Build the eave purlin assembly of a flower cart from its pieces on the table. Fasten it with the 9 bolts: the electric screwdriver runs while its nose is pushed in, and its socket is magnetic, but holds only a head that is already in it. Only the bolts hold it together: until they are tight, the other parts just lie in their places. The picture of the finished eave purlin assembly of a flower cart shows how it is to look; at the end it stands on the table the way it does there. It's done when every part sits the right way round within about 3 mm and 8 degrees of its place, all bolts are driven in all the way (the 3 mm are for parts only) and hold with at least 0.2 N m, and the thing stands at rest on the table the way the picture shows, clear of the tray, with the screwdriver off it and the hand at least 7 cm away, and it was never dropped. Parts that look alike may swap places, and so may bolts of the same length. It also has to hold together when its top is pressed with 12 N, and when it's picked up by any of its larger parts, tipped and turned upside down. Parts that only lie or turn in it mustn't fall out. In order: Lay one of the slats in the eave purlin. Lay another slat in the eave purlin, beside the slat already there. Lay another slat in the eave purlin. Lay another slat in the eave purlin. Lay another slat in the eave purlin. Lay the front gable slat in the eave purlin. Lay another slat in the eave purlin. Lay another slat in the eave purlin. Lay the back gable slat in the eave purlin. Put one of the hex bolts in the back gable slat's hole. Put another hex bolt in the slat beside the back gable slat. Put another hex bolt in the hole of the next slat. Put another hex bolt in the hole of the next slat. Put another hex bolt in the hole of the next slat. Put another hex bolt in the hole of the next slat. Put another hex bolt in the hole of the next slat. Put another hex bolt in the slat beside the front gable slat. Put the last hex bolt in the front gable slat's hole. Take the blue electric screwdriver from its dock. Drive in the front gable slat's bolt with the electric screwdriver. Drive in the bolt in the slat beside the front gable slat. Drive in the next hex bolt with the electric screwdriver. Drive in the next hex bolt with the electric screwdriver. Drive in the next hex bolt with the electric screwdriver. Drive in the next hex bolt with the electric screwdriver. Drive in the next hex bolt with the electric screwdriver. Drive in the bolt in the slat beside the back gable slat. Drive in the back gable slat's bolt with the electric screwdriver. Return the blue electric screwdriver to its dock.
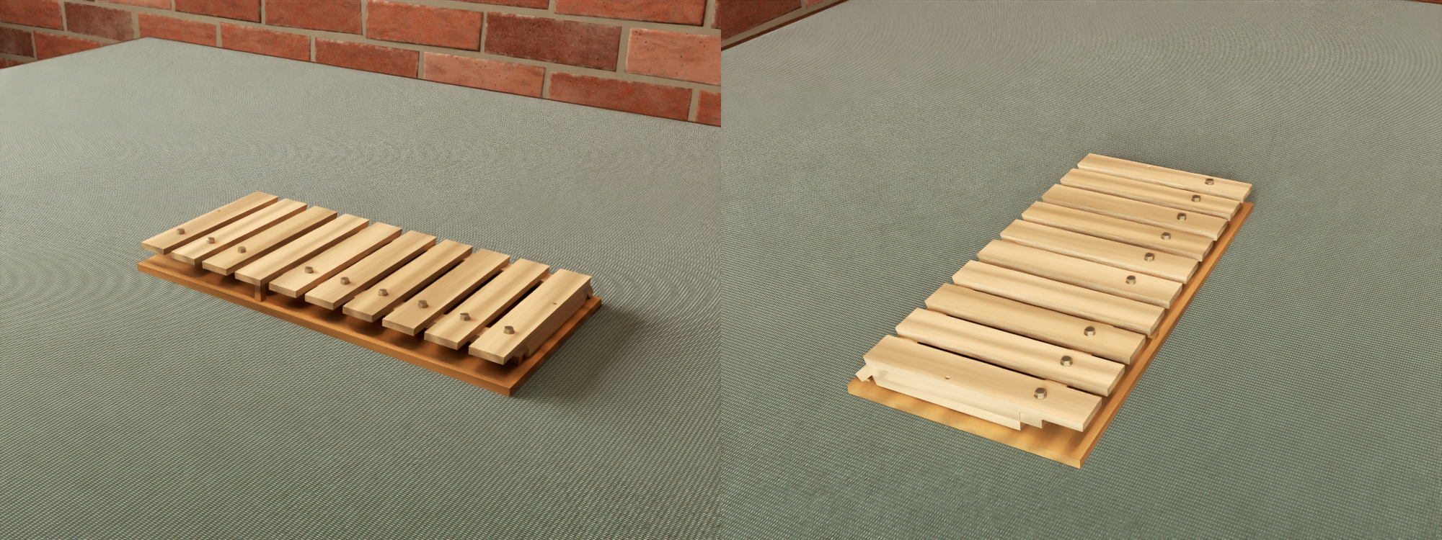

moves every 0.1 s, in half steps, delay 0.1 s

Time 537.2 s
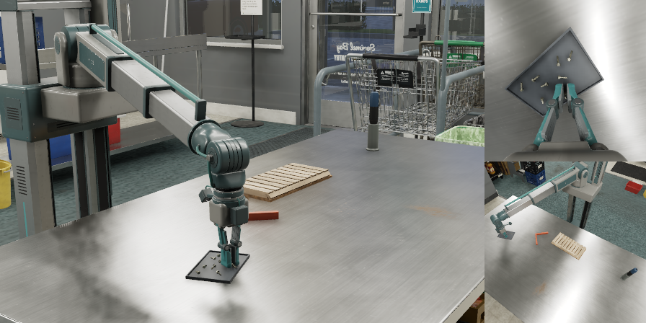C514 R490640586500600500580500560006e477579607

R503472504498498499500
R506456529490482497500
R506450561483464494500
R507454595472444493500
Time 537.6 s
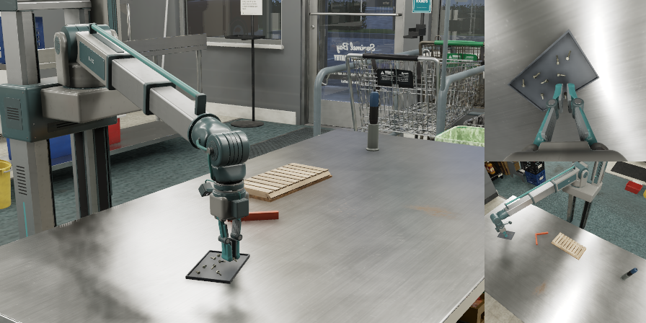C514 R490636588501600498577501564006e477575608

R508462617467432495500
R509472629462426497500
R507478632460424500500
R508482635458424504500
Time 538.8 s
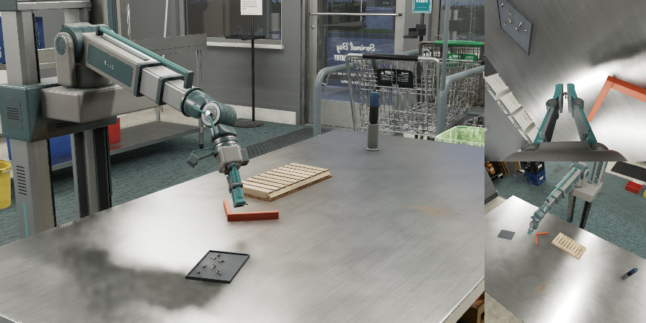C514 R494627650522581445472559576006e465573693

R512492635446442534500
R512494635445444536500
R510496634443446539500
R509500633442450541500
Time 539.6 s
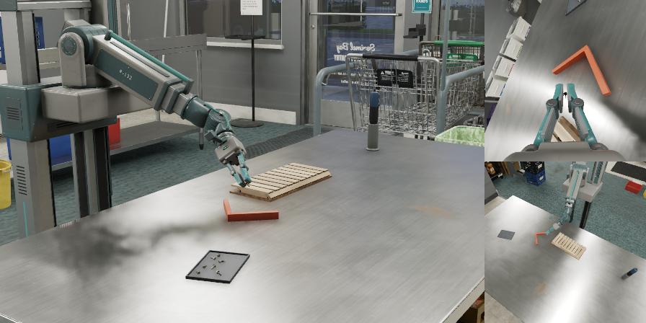C514 R497626693533549419419558502006e458585743

R513508633440468551500
R512510626442474550500
R511510614446480547500
R509512596454484540500
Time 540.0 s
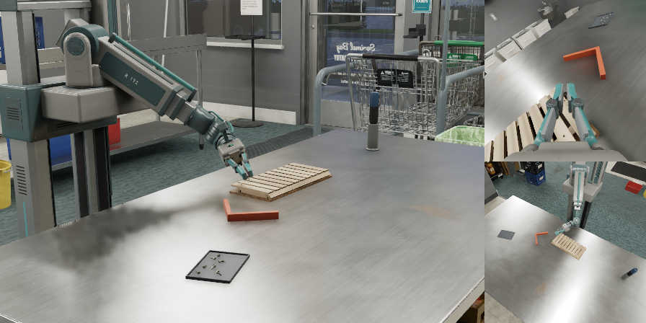C514 R499627714537530412409529472006e458594764

R504516578462488533500
R501520552473494523500
R500518531484498514500
R502514514
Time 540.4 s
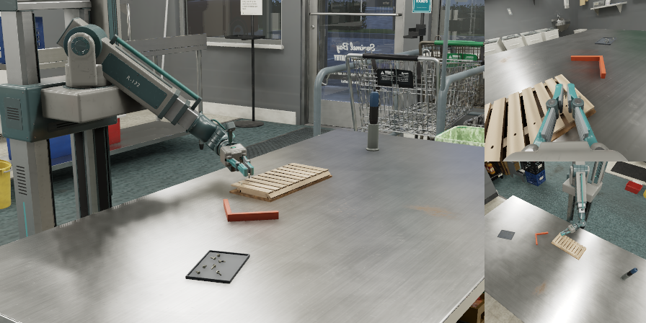C514 R500630727538518409408506462006e458603777

hold
R500504500499500502500
hold
R500500500
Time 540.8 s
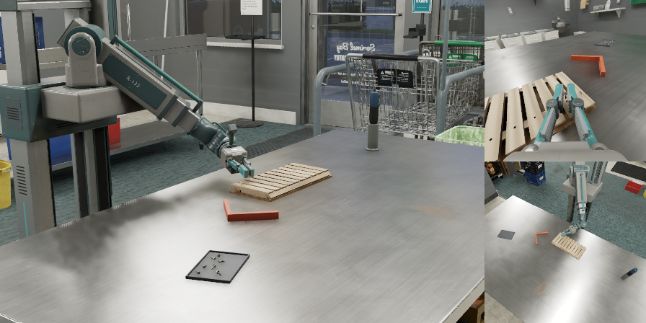C514 R500631728538517409408503462006e459605779

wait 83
R498502499
R498504499
R498506499
R498506499
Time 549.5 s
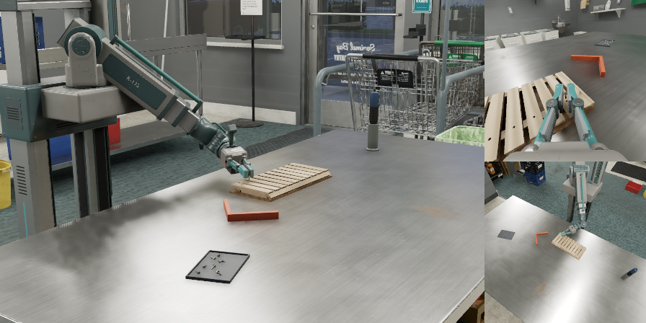C514 R500631728538517409408503462006e459605779

R498506499
R500508500
R500508500
R499508502
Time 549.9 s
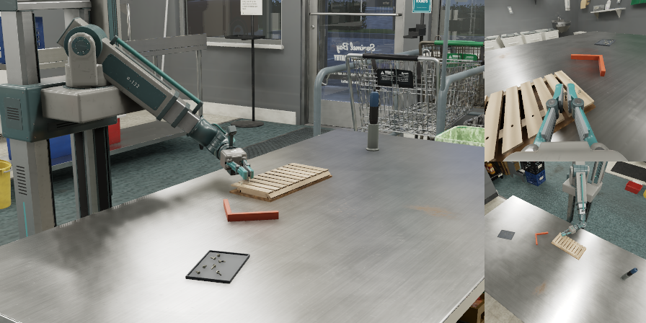C514 R500632728538517409408503462006e459606778

R499508502
hold
R500508500
R498506499
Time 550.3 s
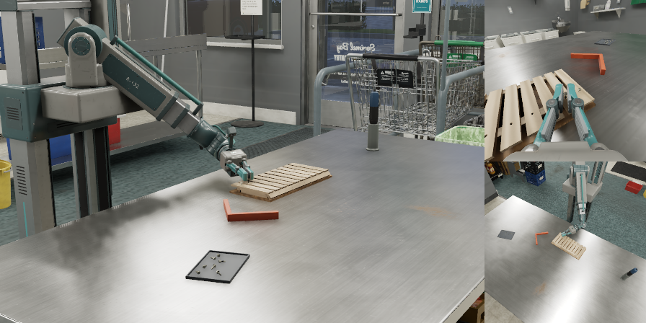C514 R500633728538517409408503462006e459607779

R498506499
hold
R500504500
R500502500500500500514
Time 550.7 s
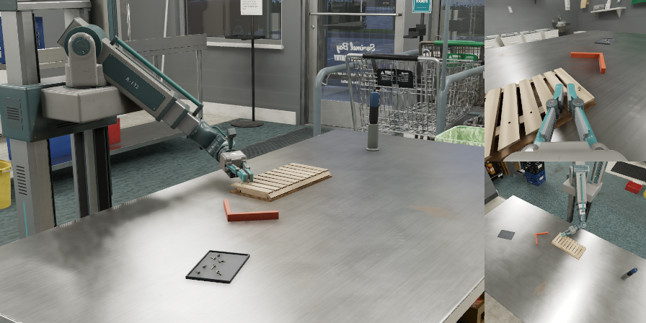C514 R500634728538517409408503462006e459608779

R500502500500500500508
hold
R500500500
hold
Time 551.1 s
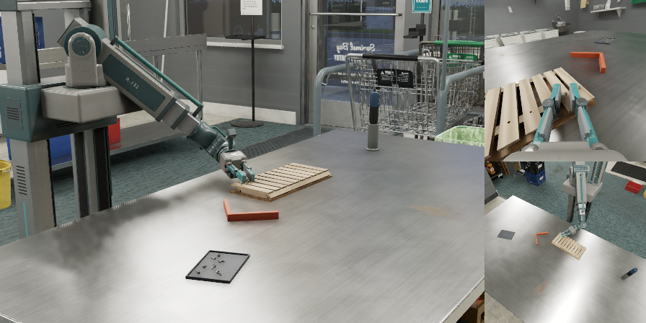C514 R500635728538517409408503462014e459608779

hold
hold
hold
hold
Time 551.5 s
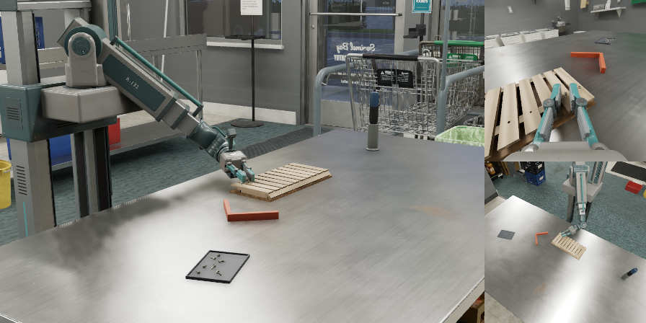C514 R500635728538517409408503462014e459608779

hold
hold
hold
hold
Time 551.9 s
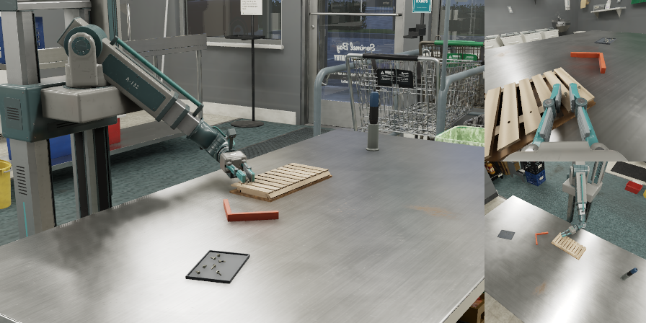C514 R500635728538517409408503462014e459608779

hold
hold
hold
hold
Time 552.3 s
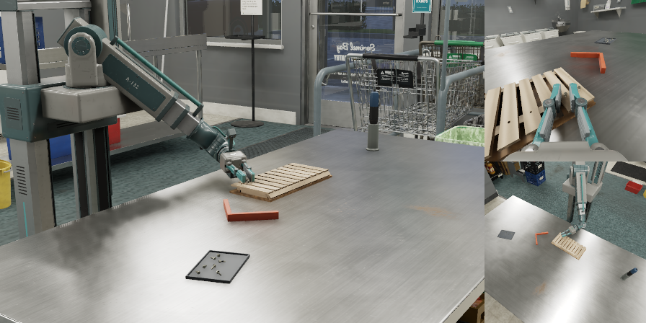C514 R500635728538517409408503462014e459608779

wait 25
R500496500
R499482497
R498466490504502495500
R496456462516504486500
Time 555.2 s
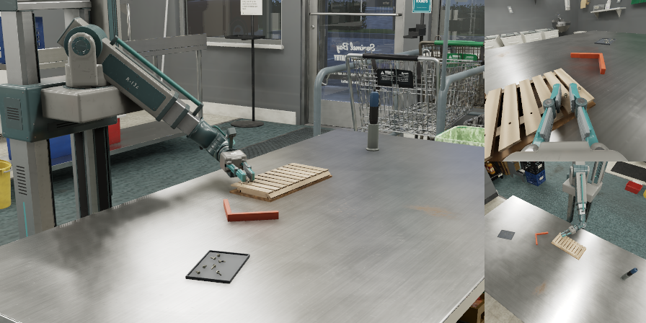C514 R500633728538517409408503462014e459608779

R492454429531508473500
R490458397543514461500
R486468378554518453500
R487478371558524450500
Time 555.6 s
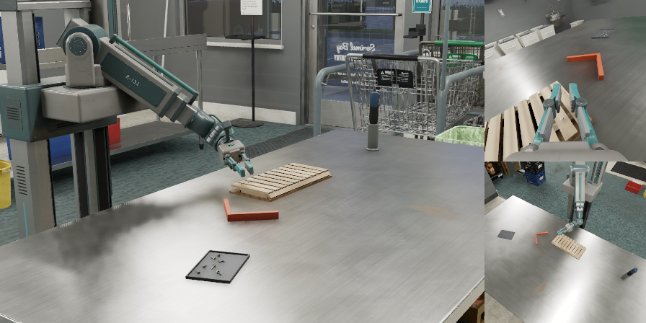C514 R498626716536527411408522469014e458598771

R486486369558526448500
R487492367558530450500
R487496362558534450497
R486498360557538452500
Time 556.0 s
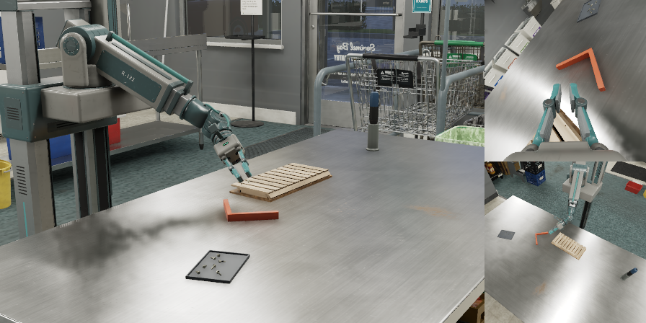C514 R496624695534546418415553495014e456587751

R488498361556542454507
R489498363555544456500
R489498368554548457500
R488498370552550461500
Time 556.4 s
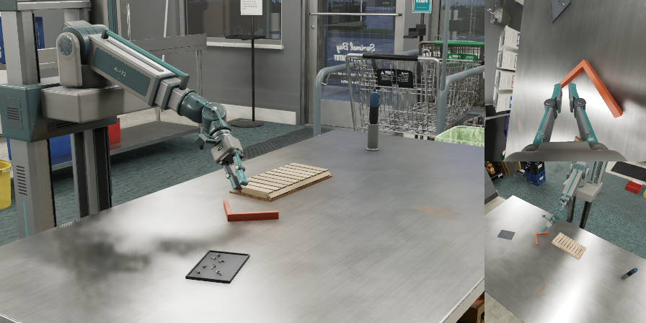C514 R494624673530562428435568532011e457579729

R488498370553552464500
R486498369552554467500
R485498366551558469500
R484500363550560471500
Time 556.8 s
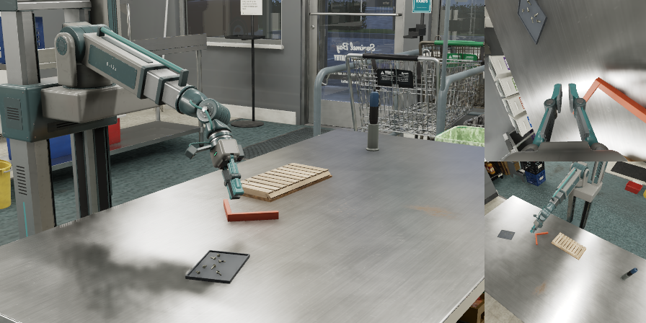C514 R492624652524576440463564567011e460573705

R484502363548562474500
R483502361547564476500
R483502361545566480500
R485502362545568484500
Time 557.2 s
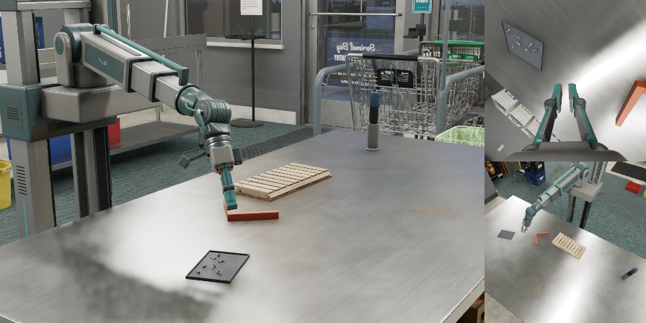C514 R489624630518588455499545589011e463569677

R488502365544570488500
R488502365542570491500
R487504367541572493500
R486508364539572497500
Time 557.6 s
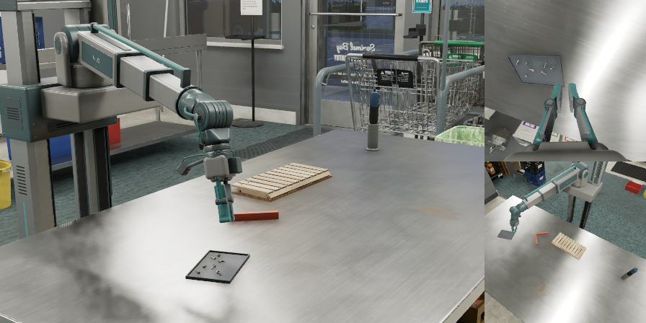C514 R487624608511596473537522590011e467566647

R487512367538572500500
R489516372534568503500
R492516385529560505500
R493518405522550504500
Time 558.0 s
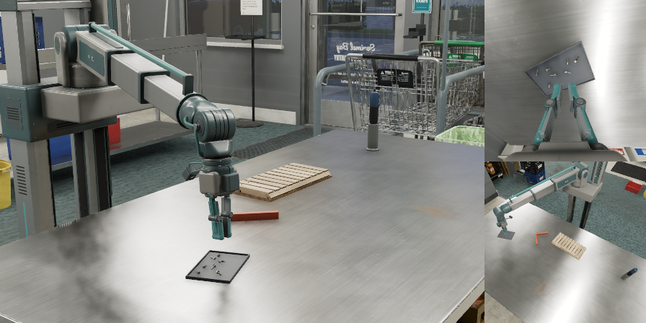C514 R485626587504599490570504572011e470566617

R493518428518538504500
R493516454512526503500
R496512476
R500506491502506501500
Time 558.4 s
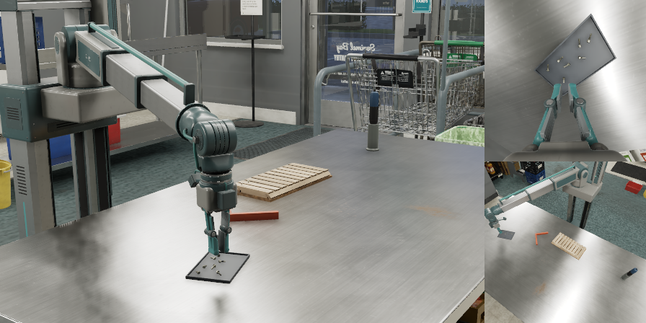C514 R484629575501600500583500556011e472568598

hold
hold
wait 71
R496508503
R493522510
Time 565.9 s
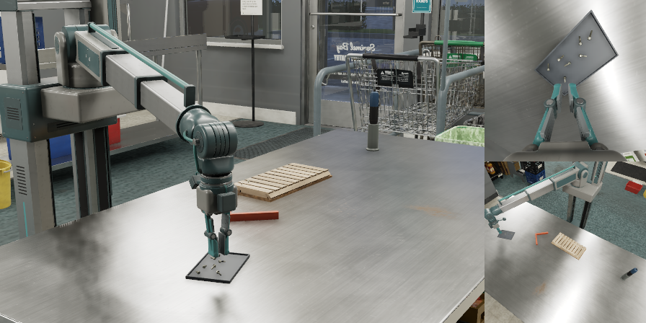C514 R484629575500600500584500554011e472569596

R490536515
R489546517
R491546514501500503500
R493542510
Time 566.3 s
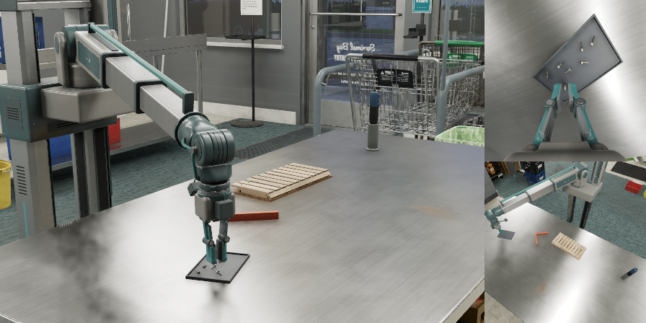C514 R483635577500600500584500554011e471573598

R497532505
R499524502500500500500
hold
R501508498
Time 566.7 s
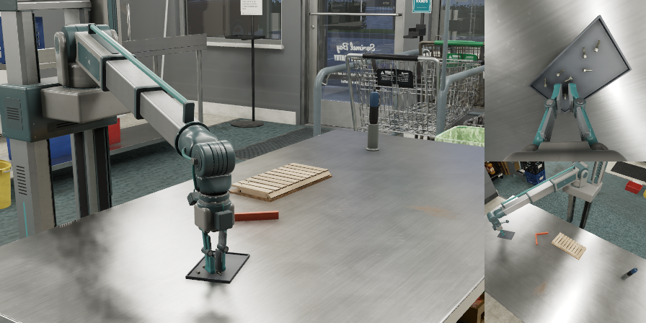C514 R482640578499600500584500554011e471578599

hold
R501502498500500500489
hold
hold
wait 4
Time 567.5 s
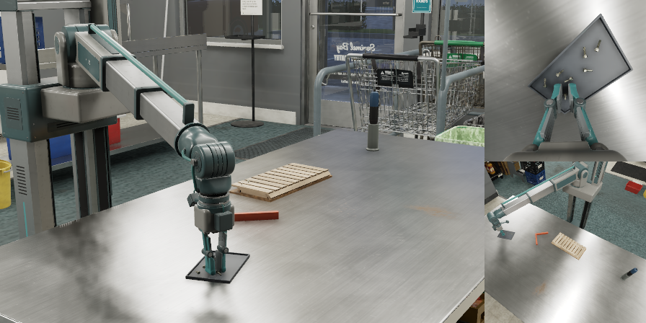C514 R482640577500600500584500554011e471579599

hold
hold
hold
hold
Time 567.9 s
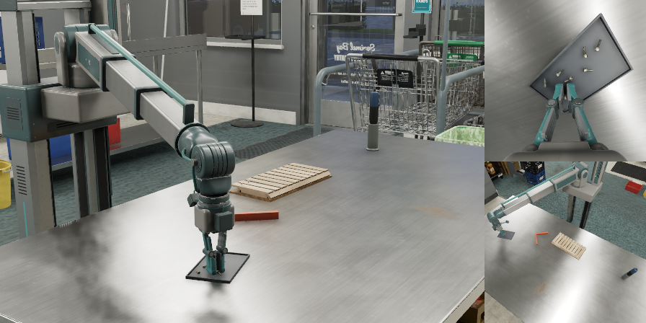C514 R482640577500600500584500554006e471579599

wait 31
R500500500
R501486503500498500500
R501470507498496499500
R504454533493482497500
R509450564485466495500
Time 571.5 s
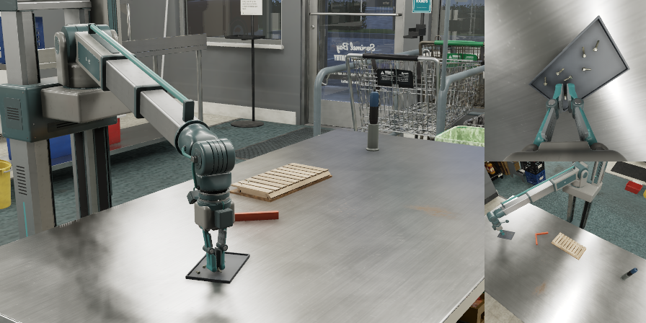C514 R482638578500600500583500555006e471577599

R515458596474448494500
R518468618470436494500
R519476629464430496500
R519480634462426500500
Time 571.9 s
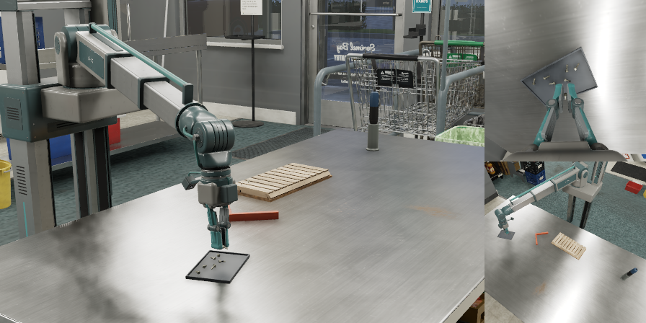C514 R485631593505599487565507576006e470571617

R519484636461426503500
R520488637459428507500
R521492639458430509500
R522494642456430512500
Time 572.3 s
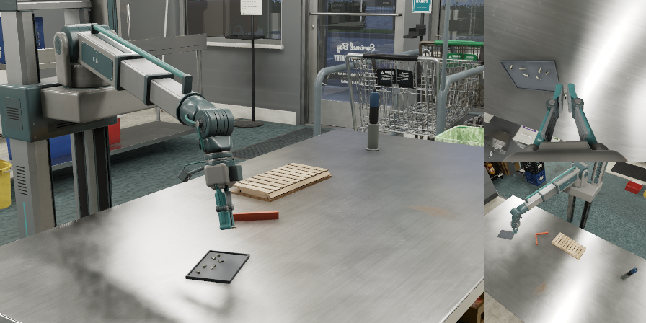C514 R488629615512594469529526592006e467570648

R520492641457432515500
R520492643455434518500
R519492640454436522500
R519490638453436524500
